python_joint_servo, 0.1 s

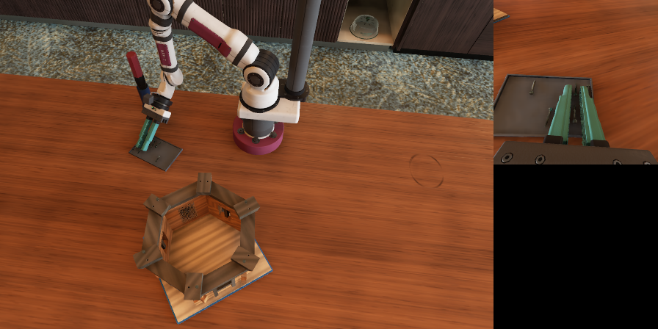R joints 105 55 123 81 64 -16, 106 -370 17, 75 -33 -57, -41 -91 0, 12. Camera 707 46 936, -53 -6 -85, -12 99 0
arm.servo_j([1.831, 0.968, 2.154, 1.410, 1.121, -0.279])
arm.gripper.move(0.012)

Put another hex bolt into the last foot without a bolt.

arm.servo_j([1.831, 0.972, 2.152, 1.411, 1.121, -0.280])
arm.gripper.move(0.000)
